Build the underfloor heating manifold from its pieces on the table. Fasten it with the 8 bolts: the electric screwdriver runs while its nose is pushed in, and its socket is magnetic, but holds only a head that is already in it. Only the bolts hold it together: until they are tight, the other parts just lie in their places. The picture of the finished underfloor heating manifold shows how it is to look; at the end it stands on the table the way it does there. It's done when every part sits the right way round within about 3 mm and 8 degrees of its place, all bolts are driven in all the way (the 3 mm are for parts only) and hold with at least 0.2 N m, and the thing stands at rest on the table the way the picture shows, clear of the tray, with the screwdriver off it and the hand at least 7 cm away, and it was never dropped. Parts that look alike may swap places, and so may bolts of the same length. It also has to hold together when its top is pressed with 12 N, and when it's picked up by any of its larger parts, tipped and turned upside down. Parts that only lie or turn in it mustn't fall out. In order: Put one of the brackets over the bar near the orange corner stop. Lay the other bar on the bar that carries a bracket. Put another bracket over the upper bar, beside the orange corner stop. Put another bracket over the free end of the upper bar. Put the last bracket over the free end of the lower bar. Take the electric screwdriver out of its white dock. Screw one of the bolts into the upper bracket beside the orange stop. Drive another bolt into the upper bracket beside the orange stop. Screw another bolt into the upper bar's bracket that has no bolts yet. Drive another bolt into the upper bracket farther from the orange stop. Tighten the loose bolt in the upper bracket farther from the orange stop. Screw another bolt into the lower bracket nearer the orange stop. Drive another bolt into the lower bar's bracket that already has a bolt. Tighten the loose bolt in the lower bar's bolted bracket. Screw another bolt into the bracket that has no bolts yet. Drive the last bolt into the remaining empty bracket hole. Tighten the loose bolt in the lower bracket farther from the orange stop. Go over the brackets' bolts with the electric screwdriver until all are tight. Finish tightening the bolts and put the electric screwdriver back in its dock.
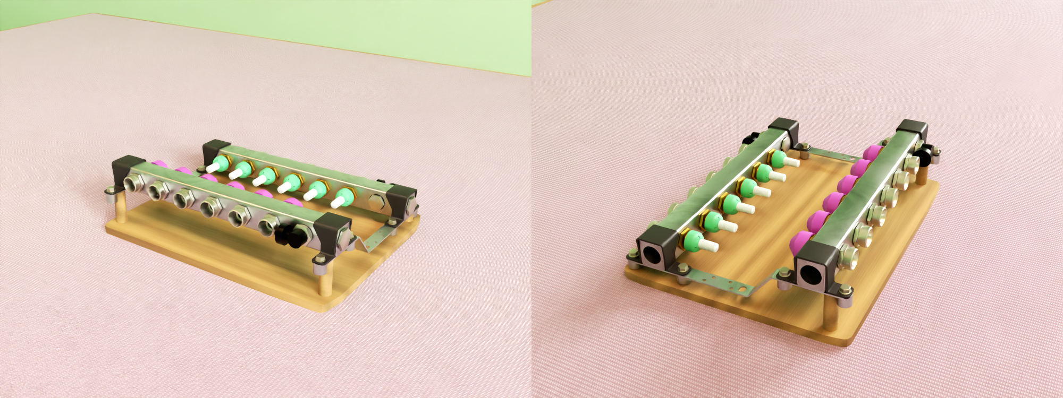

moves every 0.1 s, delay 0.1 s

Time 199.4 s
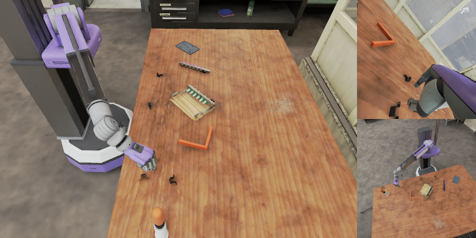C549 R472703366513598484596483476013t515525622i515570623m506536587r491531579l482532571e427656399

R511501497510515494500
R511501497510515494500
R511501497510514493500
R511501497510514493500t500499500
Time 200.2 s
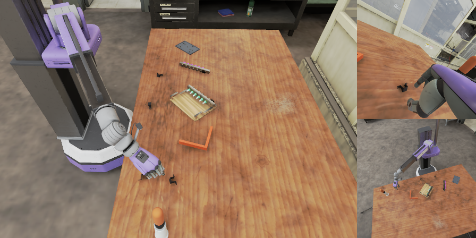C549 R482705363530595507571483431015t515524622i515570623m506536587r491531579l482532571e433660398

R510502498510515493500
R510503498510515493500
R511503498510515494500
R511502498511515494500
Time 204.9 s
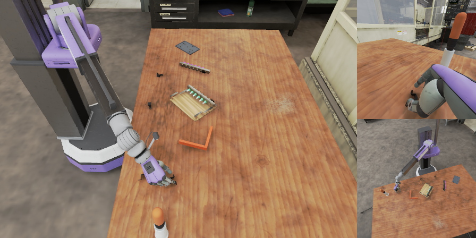C549 R493714361554582517530500405015t515524622i515570623m506536587r491531579l482532571e441670399

R500511501
R500511501
R500508501
hold
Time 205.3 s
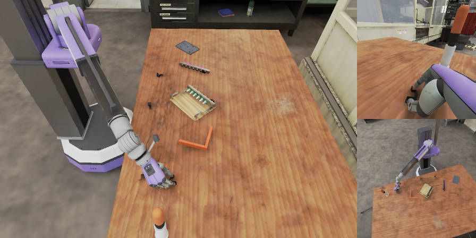C549 R493719361554582517530500405015t515524622i515570623m506536587r491531579l482532571e441675399

hold
Rt500502500i499502500
Rt500506500i499498500
Ri500498500
Rt500505500i500497500
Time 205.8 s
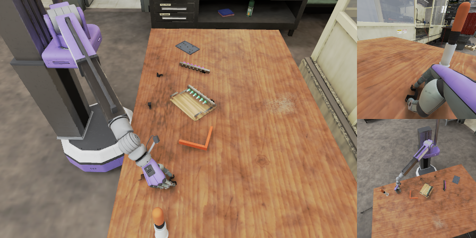C549 R493719361554582517530500405011t515527622i515570623m506536587r491531579l482532571e441675399

Rt500505500i500497500
Rt500504500
Rt500504500i500497500
Rt500505500i500496500
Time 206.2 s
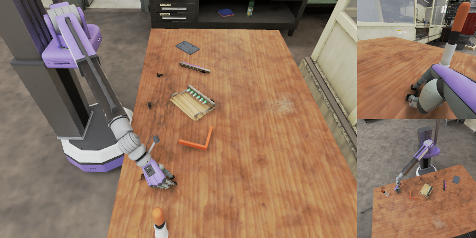C549 R493719361554582517530500405004t515532622i515567623m506536587r491531579l482532571e441675399

Rt500500499i501495500
Rt501504498m500500499r500500499l501500500
Rt501509496i501491498m500499496r501499496l501499497
Rt502515494i502488497m501498496l502499496
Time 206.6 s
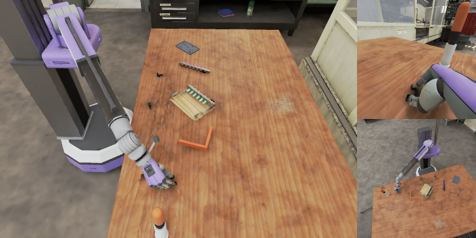C549 R493719361554582517530500405003t515532622i516565623m506536586r491531578l482532570e441675399

Rt502514495m501498496r500499496
Rm500498496r500499496l502500496
Rt501512496i501487497m500498496r500499496l501499496
Rm500499496r500499496l501499496
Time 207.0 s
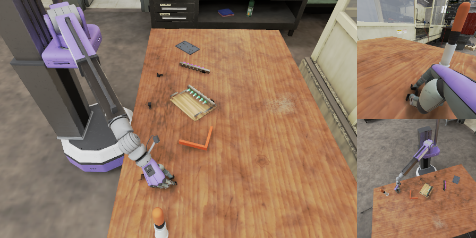C549 R493719361554582517530500405000t515534621i516565622m507533580r492530573l483531564e441675399

Rm500499496r500499496l501499496
Rm500499496r500499496l501500496
Rm500499496r500499496
Rm500499496r500499496l500500498
Rm500499496r500500496l500500498
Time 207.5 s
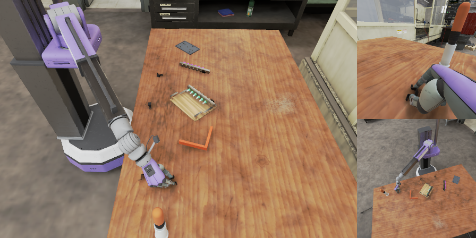C549 R493719361554582517530500405000t515534621i515565622m507532572r492528566l483530557e441675399

Rm500500497
Rm500500497r500500497l500501499
Rm500501498r500500497
Rt502512496m500501498
Rr500501498
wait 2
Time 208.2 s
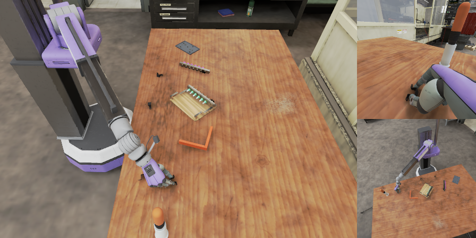C549 R493719361554582517530500405000t515534621i515565622m507533570r492529564l483531556e441675399

hold
Rt501512496
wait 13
R500494501
R500489502
R502481508498498501500
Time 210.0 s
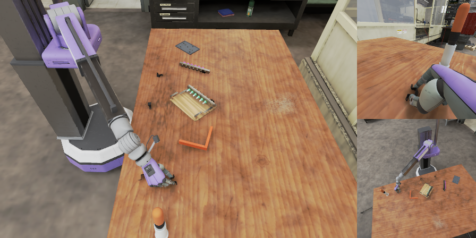C549 R493717362554582517530500405000t515534621i515565622m507533570r492529564l483531556e441673399

R504476517495495501500
R506479529492490502500
R508485538489487502500
R509489543488485503500
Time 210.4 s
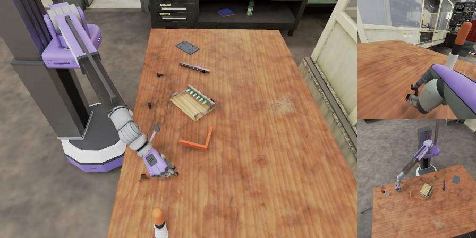C549 R495710372550585514541491409000t515534621i515565622m507533570r492529564l483531556e442667408

R509491544488485503500
R509492544488485503500
R510493545488485503500
R509494545488485503500
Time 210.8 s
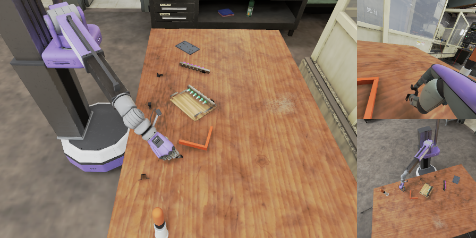C549 R498707389543590509560478423000t515534621i515565622m507533570r492529564l483531556e442665424

R508495546488485502500
R506496544488486502500
R505496544488485503500
R506497544489485503500
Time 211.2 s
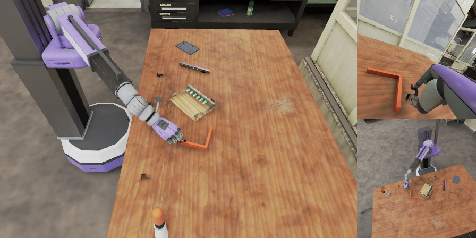C549 R501706407539592501575469442000t515534621i515565622m507533570r492529564l483531556e442664439

R508497546489485503500
R508497545488485503500
R507497545488485503500
R507498545488485503500
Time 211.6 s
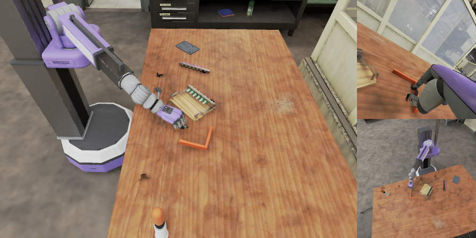C549 R504705426535593492586464465000t515534621i515565622m507533570r492529564l483531556e443663453

R508498544489485503500
R508497545489485503500
R508497545488485503500
R507497545488485503500
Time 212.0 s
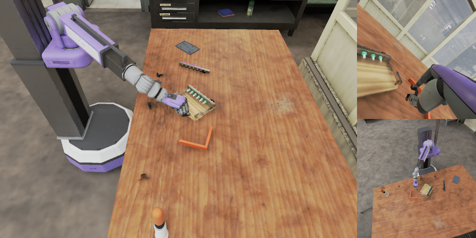C549 R507704444534593483593464490000t515534621i515565622m507533570r492529564l483531556e445662467

R506497543488485503500t501511496
R505496543489485503500
R504497543489486502500
R503497543488485502500
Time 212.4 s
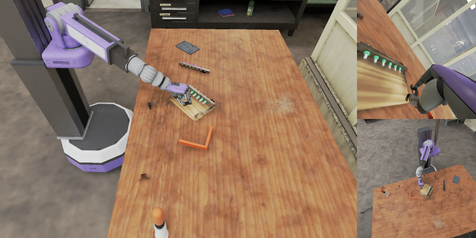C549 R509703461534590474594469515000t515534621i515564622m507533570r492529564l483531556e446660480

R502498542488485503500
R502498542488485503500
R502498543488485503500
R502499543488485503500
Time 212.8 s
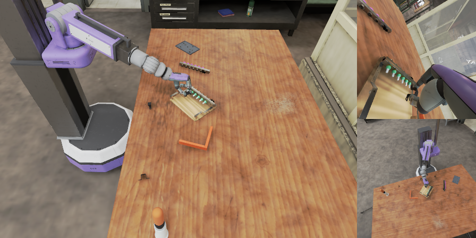C549 R510702479537586466589477540000t515534621i515564622m507533570r492529564l483531556e446658493

R503501542489486503500
R503504542489486503500
R503505540489486503500
R502507534490488503500
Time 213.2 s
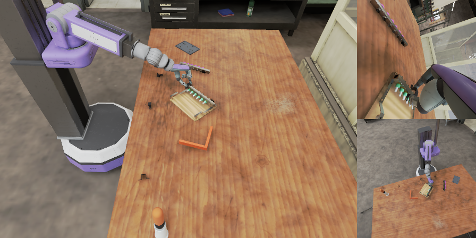C549 R512703496541581459580490559000t515534621i515564622m507533570r492529564l483531556e448658505

R501509526493490502500
R500511515
R500510506499498500500
R500506500
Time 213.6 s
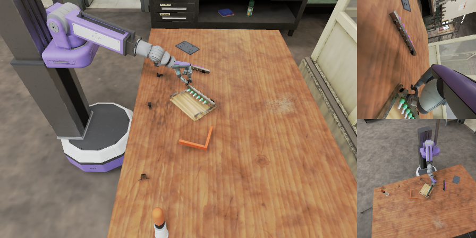C549 R512708503543579457574496567000t515534621i515564622m507533570r492529564l483531556e448661511

hold
R499500499
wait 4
Rt501511497
hold
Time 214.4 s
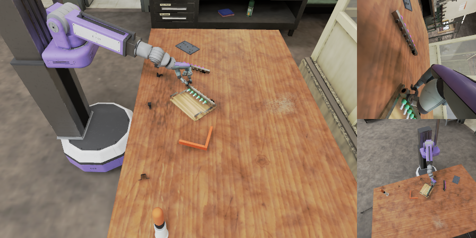C549 R512708503543579457574496567000t515534621i515564622m507533570r492529564l483531556e448662511

hold
hold
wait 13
Rt502512496
hold
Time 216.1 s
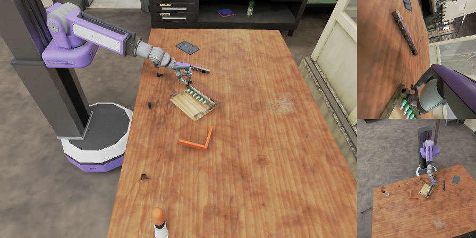C549 R512708503543579457574496567000t515534622i515564622m507533570r492529564l483531556e448662511

hold
Rt501512496
hold
hold
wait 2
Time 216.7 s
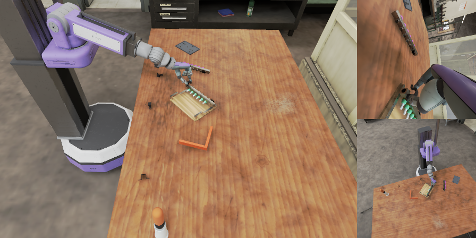C549 R512708503543579457574496567000t515534622i515564622m507533570r492529564l483531556e448662511

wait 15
R500500500500501501500
R500503499
R501504499500502502500
R500505499
R500505499
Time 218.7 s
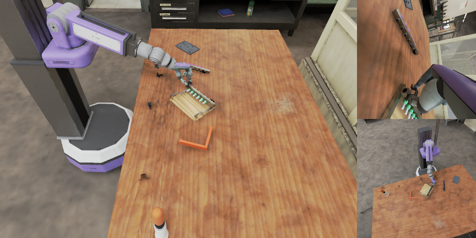C549 R512710502541580456576497565000t515534622i515564622m507533570r492529564l483531556e450662511

R499506499
R500505500
R500505500
R500505500
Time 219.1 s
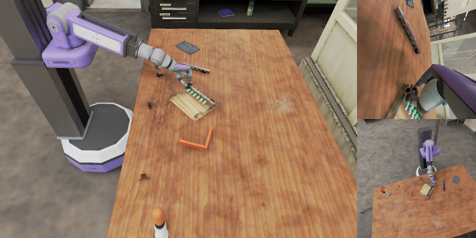C549 R512712502541580456576497565000t515534622i515564622m507533570r492529564l483531556e450664511

R499505500
R499505500
R499505500
hold
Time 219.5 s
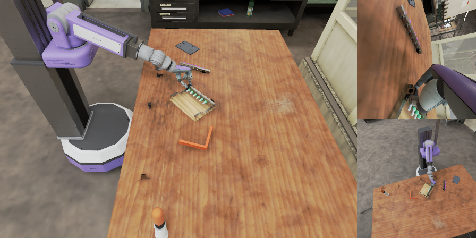C549 R512715502541580456576497565000t515534622i515564622m507533570r492529564l483531556e450666511

hold
R500500499
hold
hold
R500500500
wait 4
Rt502512496
